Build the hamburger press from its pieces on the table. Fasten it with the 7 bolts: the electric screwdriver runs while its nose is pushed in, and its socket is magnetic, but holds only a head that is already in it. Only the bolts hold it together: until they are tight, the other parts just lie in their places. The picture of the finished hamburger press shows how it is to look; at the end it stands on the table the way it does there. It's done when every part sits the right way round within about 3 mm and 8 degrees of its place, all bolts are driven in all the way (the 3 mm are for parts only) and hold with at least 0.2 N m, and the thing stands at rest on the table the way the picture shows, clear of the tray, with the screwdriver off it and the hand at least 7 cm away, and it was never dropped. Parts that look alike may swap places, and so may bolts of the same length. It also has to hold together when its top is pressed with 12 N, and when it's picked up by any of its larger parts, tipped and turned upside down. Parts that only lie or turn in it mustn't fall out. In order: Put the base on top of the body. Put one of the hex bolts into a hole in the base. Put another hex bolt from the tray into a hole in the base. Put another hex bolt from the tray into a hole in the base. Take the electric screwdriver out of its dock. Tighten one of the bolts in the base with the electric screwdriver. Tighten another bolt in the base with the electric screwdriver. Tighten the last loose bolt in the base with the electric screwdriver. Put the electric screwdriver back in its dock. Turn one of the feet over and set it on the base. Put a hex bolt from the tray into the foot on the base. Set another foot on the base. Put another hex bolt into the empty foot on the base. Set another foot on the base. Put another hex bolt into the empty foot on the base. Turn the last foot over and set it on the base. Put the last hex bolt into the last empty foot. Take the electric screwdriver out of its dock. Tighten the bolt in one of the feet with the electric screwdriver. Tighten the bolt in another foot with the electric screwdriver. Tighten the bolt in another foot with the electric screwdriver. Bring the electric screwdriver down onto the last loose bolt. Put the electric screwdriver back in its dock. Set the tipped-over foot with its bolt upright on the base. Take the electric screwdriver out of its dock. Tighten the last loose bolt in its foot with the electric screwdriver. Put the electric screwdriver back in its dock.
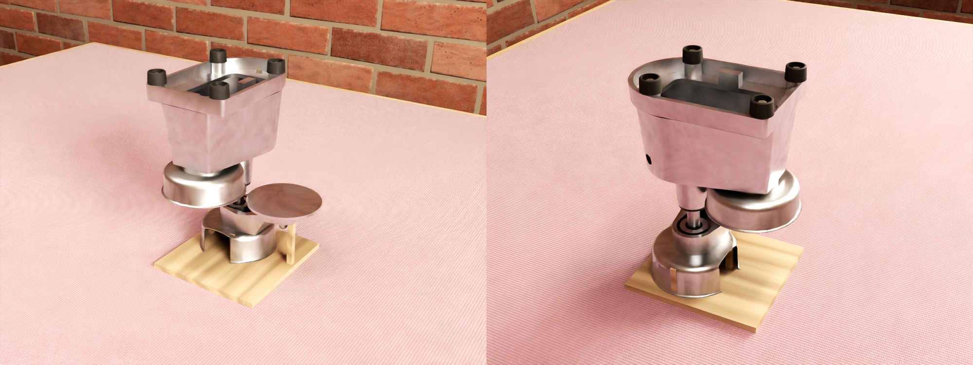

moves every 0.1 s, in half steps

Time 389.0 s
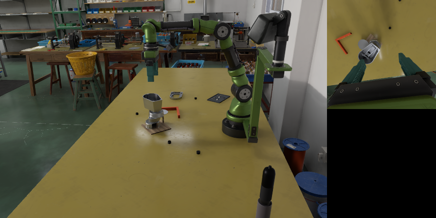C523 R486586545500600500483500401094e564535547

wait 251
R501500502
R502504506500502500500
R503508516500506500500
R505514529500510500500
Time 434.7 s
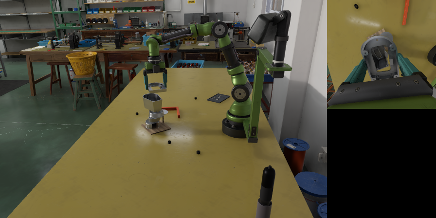C523 R488605566500600498597500525085e565536560

R488504456501460502500
R491504466500468500500
R494504477500478500500
R496504485501486502500
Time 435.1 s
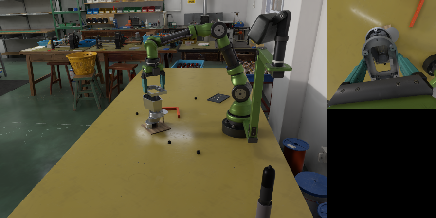C523 R486606559500600499589501546085e563536559

R498502491
R500498497500498500500
R500498500
hold
hold
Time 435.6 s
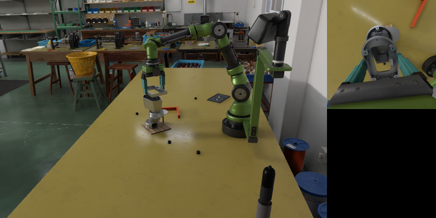C523 R486607558500600499588501548085e563536559

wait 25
R498500501
R497504505
R496510511
R494516518500502500500
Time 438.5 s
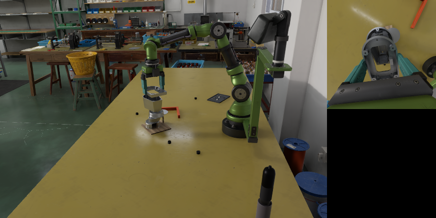C523 R485608559500600499588501547085e562536559

R491520520
R491522520503502500500
R494520518
R496516511
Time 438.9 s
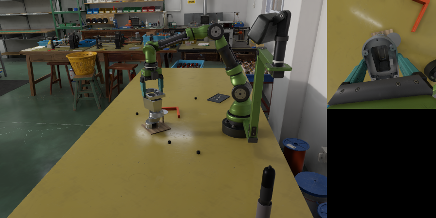C523 R483612564500600500589500546085e560538561

R497512505
R498506501
R500502500
hold
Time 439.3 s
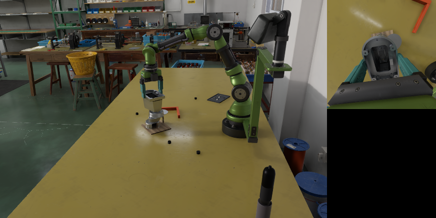C523 R483614564500600500589500546085e559538562

hold
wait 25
R501502502
hold
R498504501
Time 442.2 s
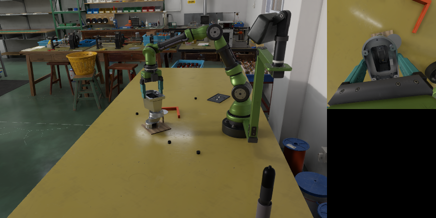C523 R483615564500600500589500546085e559538562

R498504501
R500504500
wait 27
R500504500500500500514
hold
